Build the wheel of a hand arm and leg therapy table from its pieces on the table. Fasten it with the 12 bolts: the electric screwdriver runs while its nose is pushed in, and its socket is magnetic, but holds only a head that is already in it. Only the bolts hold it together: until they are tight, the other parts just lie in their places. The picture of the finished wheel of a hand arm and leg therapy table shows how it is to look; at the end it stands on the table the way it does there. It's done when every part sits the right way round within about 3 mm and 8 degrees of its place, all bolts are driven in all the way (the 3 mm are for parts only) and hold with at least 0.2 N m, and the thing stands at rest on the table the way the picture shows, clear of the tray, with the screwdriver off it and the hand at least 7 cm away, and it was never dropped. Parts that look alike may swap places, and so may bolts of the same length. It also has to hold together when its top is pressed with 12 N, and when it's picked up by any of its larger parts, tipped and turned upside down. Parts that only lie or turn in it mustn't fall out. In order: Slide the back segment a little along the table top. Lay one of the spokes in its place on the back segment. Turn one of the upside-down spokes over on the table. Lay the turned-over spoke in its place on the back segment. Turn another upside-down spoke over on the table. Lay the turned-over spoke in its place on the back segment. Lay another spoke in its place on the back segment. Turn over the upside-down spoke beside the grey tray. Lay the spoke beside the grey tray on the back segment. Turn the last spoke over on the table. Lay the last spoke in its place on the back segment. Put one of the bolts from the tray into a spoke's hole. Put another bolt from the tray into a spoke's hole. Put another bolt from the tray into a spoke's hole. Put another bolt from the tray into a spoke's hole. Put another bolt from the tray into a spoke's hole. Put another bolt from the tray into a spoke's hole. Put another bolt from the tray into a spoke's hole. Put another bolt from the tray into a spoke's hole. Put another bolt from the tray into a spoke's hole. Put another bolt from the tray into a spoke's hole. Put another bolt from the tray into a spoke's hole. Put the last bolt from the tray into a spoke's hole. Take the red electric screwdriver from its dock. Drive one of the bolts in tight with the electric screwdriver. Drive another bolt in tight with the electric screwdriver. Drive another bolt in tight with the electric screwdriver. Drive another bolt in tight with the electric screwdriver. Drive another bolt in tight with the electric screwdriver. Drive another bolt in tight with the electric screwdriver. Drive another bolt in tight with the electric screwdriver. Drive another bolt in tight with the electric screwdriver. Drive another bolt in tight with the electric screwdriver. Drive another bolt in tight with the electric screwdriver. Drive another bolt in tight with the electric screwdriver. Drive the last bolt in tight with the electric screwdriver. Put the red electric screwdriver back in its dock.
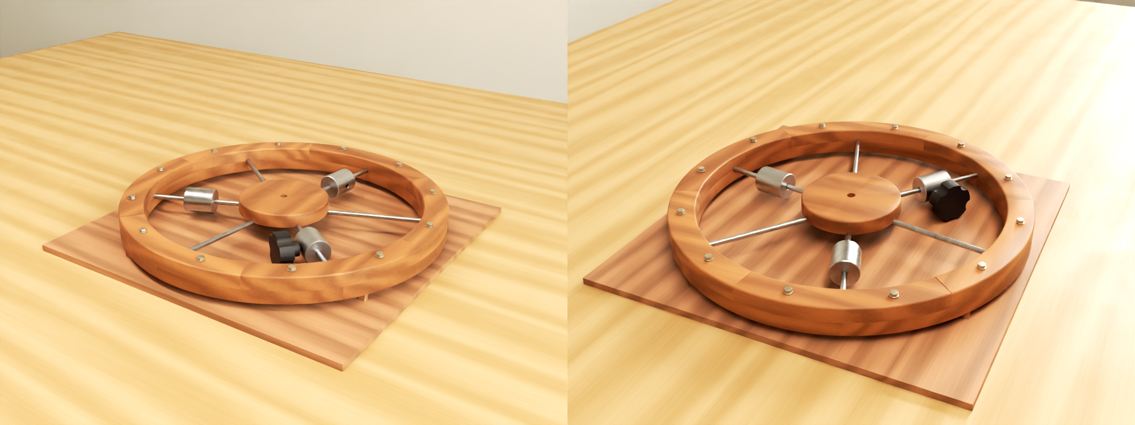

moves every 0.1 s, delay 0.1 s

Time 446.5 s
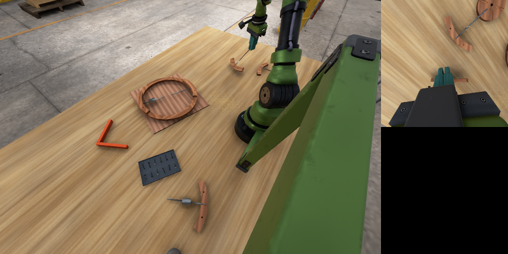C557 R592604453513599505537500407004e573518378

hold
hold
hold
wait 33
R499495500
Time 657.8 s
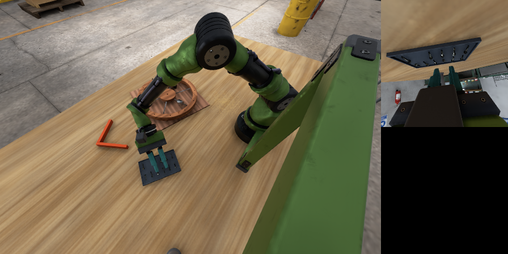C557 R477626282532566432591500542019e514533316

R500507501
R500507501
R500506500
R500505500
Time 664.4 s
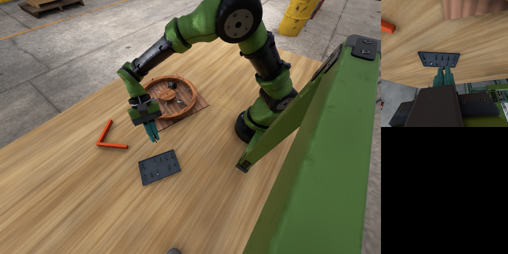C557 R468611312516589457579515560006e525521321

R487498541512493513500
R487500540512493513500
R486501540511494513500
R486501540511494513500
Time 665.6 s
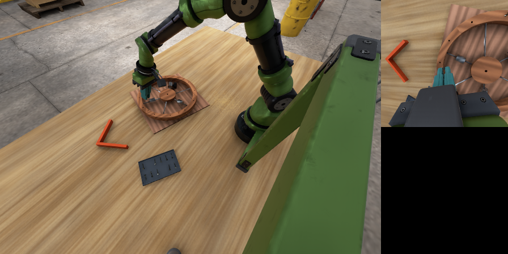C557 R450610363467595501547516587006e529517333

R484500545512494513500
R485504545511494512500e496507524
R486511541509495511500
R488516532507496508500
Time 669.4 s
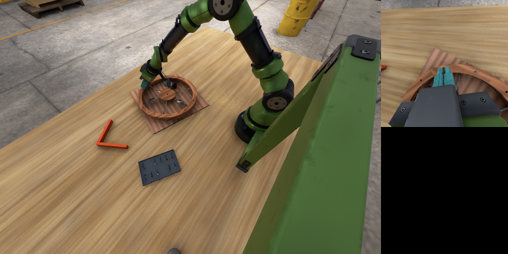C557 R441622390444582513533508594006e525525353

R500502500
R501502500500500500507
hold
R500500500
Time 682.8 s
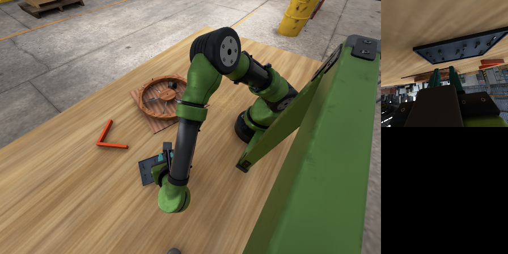C557 R479624295474566571406500466024e514535310

R500500500
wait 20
R500502500500500500495
R499504500
R499506500500500500495
R500507500500500500495
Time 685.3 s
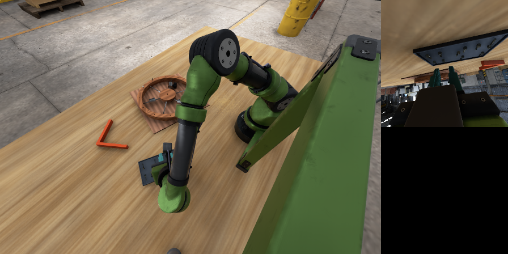C557 R479625296474566571406500466019e514536309

R500507500
R500506500
R500506501
R500505501500500500497e496505501
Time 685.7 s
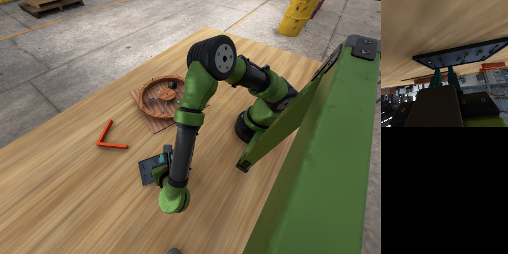C557 R479628295474566571406500465014e513538309

R500504500
R500504500
hold
hold
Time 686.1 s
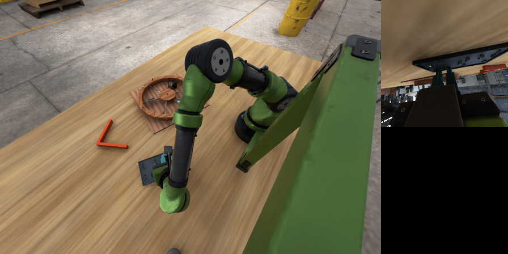C557 R479630296474566571406500466012e512539309

R500502500500500500496
hold
R500502500500499500497
hold
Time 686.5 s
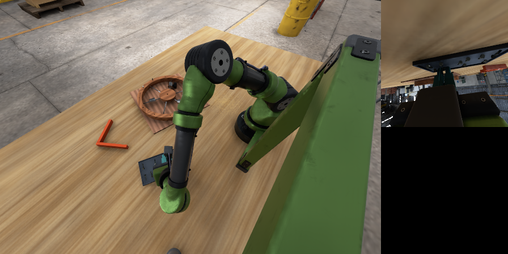C557 R479630296474565571406500466006e512539309

hold
R499502499500500500504
hold
R500502500
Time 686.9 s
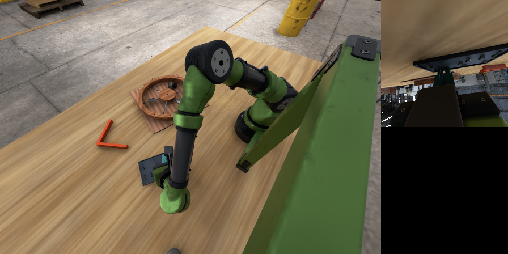C557 R479630296474565571406500465006e512540309

hold
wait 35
R500499501
R500491502
R500481504497500498500
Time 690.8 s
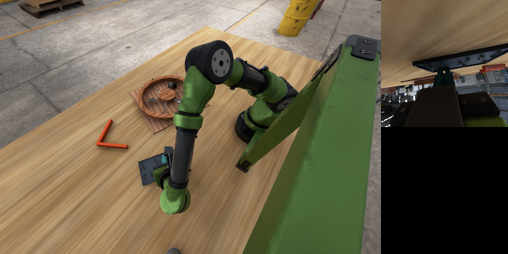C557 R479629296474565571406500465006e513538309

R501473508492499495500
R503472513488498492500
R505476518486497491500e516473547
R506481520485497490500
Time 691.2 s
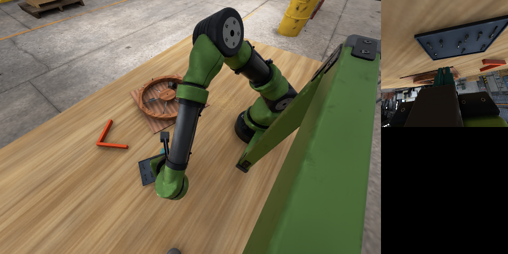C557 R480618300478576561407503463006e518526325

R507484521485497490500
R507487522485497490500
R507490523485497490500
R508494524485498490500
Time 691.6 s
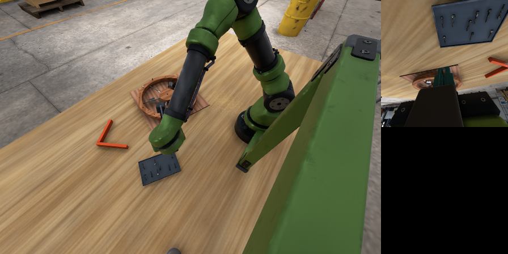C557 R483612309488591541410507457006e528519343

R507498525485498490500e518498539
R506500525485497490500
R506501524485497490500
R506501524485497490500
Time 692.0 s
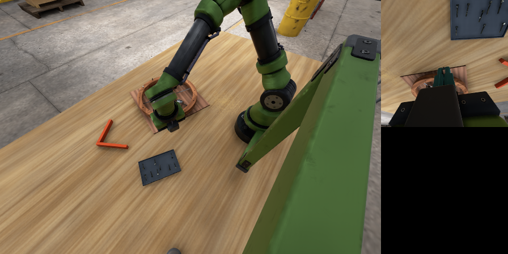C557 R486611321503599516414510450006e536519359

R506500525485497490500
R507500525485497491500
R507499524485497491500
R508499525485497490500
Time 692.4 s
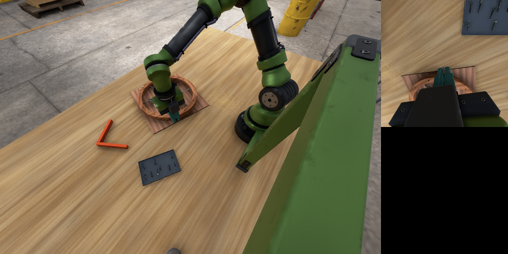C557 R488611331515599496417510445006e541524373

R508500526485497490500e506520528
R508501526485497490500
R508500527486497490500
R508503528486497491500
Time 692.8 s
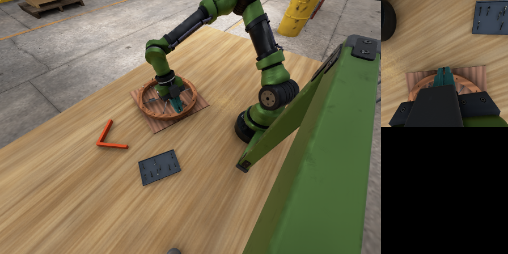C557 R492611343532591472421509439006e543533384

R508511528487497492500
R506517523490498493500
R504518513495499496500
R502514505
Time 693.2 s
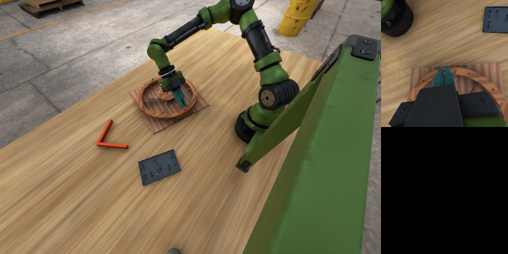C557 R495617353541582460424507435006e543541389

R501507501
R500502500
hold
hold
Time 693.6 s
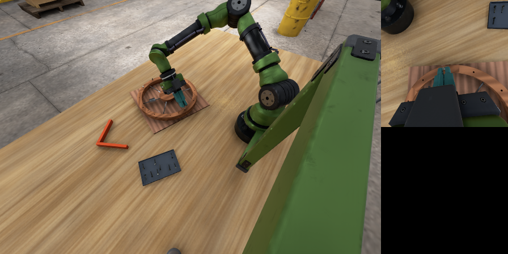C557 R495618353541582461424507435006e542542390

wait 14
R500502500
R500507500502500498500
R499510500503500497500e490501495
R499507501502500498500
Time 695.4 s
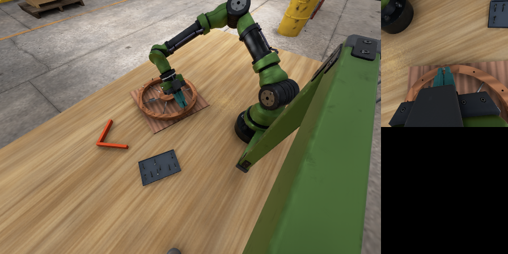C557 R495620353543582462424509435006e540542389

R500503501
hold
hold
hold
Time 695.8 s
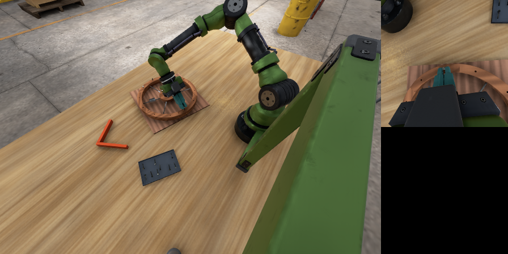C557 R495622353543582463424511436006e540542389

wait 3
R500501499
R500502499
R500503500
R500503500
R500502500500500500514
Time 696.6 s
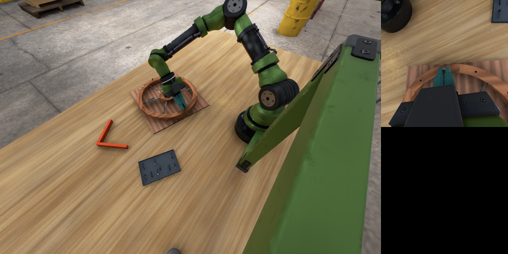C557 R495623353543582463424511436006e539543389

R500501500500500500507
hold
hold
hold
